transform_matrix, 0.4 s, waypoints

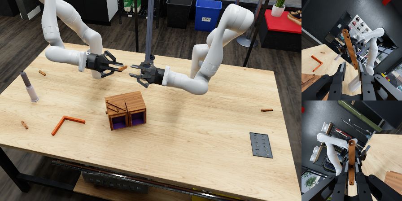R 412 -39 376, 1 100 -7, 51 -6 -86, 13. L 394 34 352, 1 -100 9, -74 5 67, 30. Camera 1250 296 1046, -69 -15 -70, -22 98 1
right matrix: 0.860 0.511 0.009 0.412 0.027 -0.064 0.998 -0.039 0.510 -0.857 -0.069 0.376; gripper: 0.013
left matrix: 0.675 -0.738 0.006 0.394 0.068 0.054 -0.996 0.034 0.735 0.673 0.086 0.352; gripper: 0.030

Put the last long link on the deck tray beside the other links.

right matrix: 0.967 0.255 -0.002 0.412 -0.011 0.049 0.999 -0.049 0.255 -0.966 0.050 0.413; gripper: 0.000
left matrix: 0.343 -0.939 0.002 0.398 0.037 0.012 -0.999 -0.005 0.939 0.342 0.039 0.354
